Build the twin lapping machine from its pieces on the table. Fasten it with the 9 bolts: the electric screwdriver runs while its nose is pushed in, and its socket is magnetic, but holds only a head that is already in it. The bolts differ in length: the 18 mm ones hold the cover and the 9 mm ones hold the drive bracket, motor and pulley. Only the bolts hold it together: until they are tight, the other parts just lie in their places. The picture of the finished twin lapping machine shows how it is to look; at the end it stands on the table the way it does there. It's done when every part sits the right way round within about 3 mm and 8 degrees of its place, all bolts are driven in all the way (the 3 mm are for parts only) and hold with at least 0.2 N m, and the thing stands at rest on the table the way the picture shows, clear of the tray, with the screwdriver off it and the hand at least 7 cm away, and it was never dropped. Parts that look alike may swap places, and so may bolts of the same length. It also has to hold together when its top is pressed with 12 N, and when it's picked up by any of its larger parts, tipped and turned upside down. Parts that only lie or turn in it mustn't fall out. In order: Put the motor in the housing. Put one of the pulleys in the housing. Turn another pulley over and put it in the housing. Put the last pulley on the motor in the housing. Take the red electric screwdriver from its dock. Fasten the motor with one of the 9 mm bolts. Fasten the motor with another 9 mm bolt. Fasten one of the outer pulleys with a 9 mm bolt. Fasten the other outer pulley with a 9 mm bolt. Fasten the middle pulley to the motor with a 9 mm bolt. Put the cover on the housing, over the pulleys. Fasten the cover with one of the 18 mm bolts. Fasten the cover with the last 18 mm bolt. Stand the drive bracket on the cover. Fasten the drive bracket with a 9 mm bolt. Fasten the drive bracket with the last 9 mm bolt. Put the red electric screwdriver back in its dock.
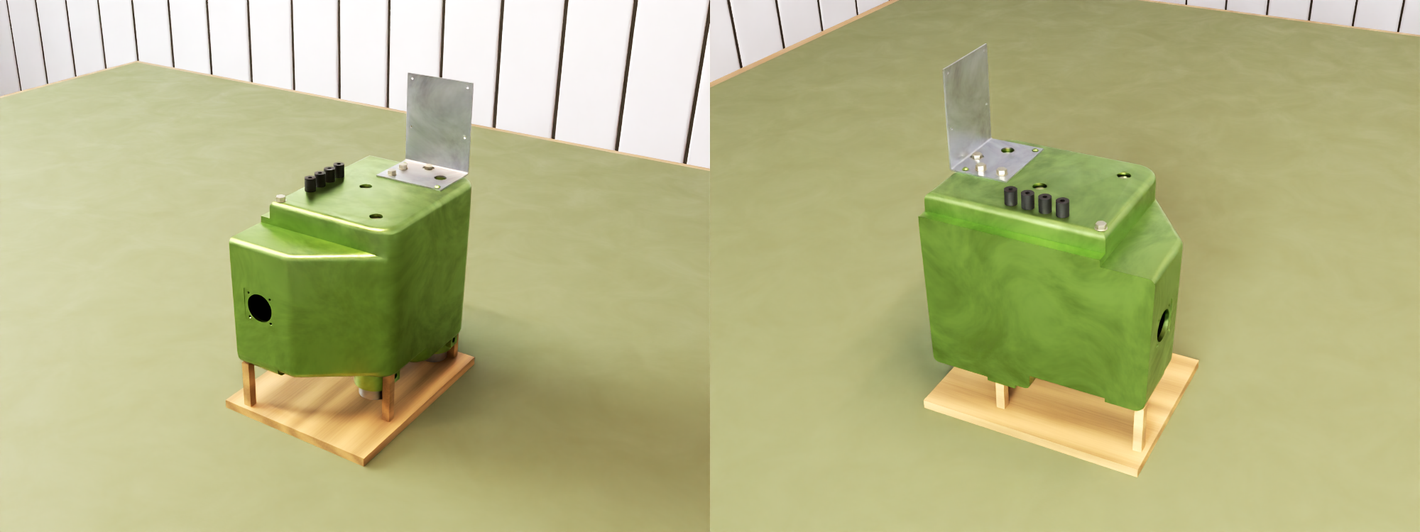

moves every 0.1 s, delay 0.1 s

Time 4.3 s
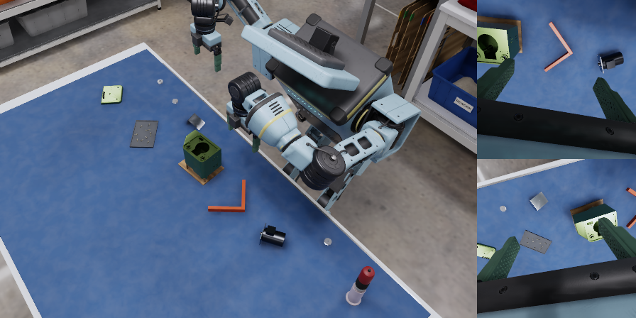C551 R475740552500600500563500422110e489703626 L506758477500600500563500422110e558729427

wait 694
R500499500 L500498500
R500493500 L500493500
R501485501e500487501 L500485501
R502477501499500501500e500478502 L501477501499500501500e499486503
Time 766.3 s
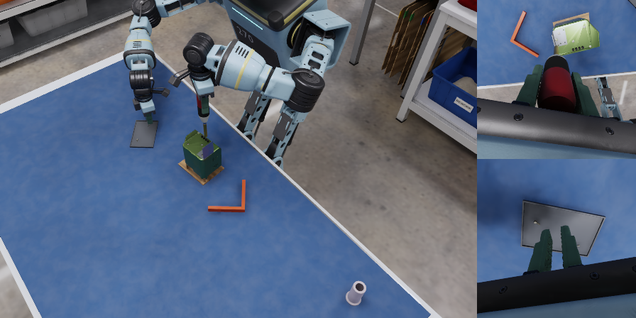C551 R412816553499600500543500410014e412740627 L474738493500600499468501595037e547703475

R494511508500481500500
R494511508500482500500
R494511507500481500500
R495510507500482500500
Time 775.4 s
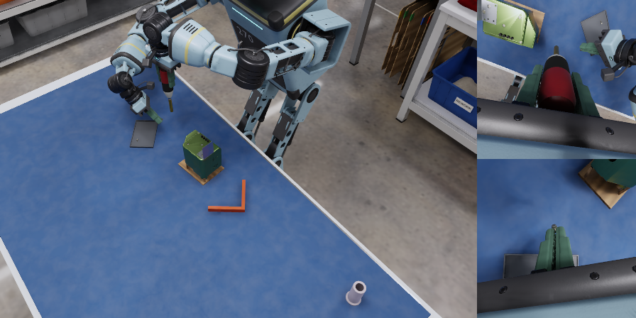C551 R425810546560578482515467407001e415750628 L442746529500600500422500563037e510702497

R510489490501513487500
R510488490501514487500
R510488491501514487500
R510488491501513487500
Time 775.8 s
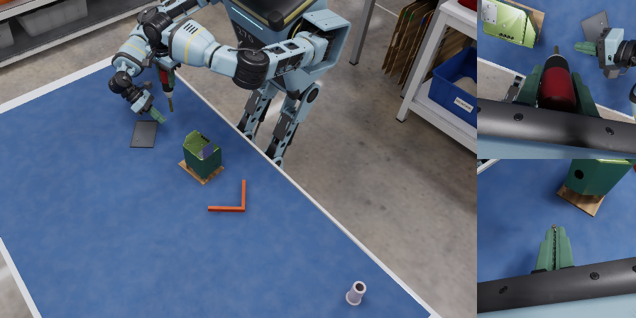C551 R430806542569565470490467406001e416753630 L442746529500600500422500563037e511702497

R509488491501513487500
R509489490500513487500
R509489490500514487500
R509488491501514487500
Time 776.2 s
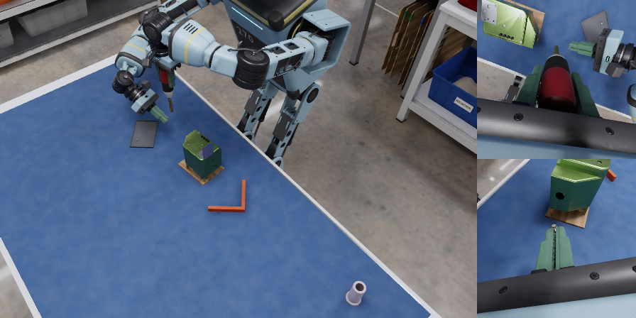C551 R434801538573552456466473410001e416756633 L442746529500600500422500563037e511702497

R508488491501513487500
R509489490500513486500e501506511
R509489490500513486500
R509490491501513487500
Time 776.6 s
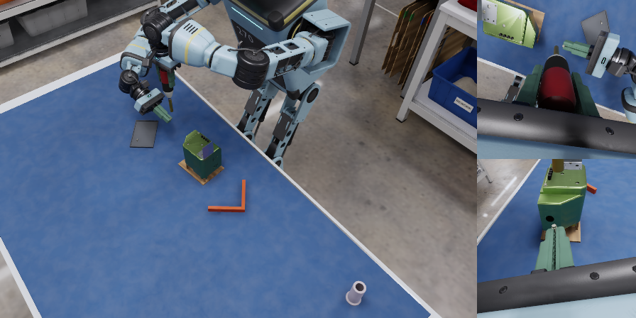C551 R438796534572538442444484419001e417760638 L442746529500600500422500563037e511702497

R508489491501513488500
R507490492501512489500
R505491493500510490500
R504494495500507493500
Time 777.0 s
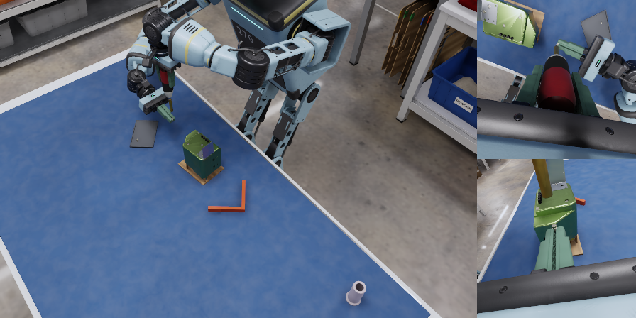C551 R441792530566527430428496430001e417763643 L442746529500600500422500563037e511702497

R502497498500504496500
hold
hold
hold
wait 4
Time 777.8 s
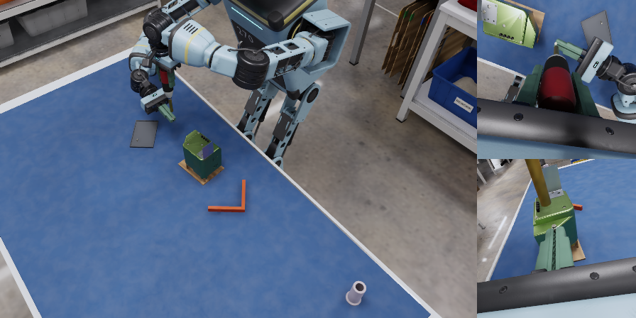C551 R442791530564524427425500434001e418764645 L442746529500600500422500563037e510702497

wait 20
L500503500
L501509499
L501514499e501504497
L501513499
L501510499
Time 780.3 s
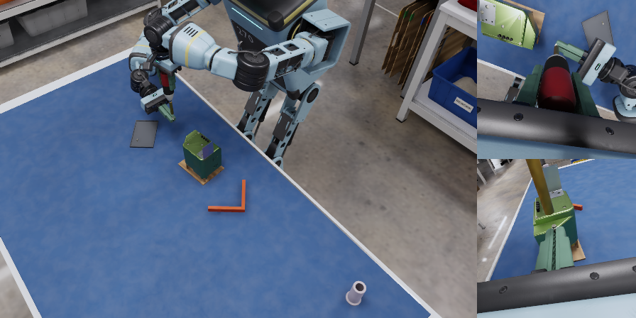C551 R442791530564524427425500434001e418764645 L442750529500600500422500563037e511703496

R500498500 L500504500
L500502500
R500500500 L500501500
hold
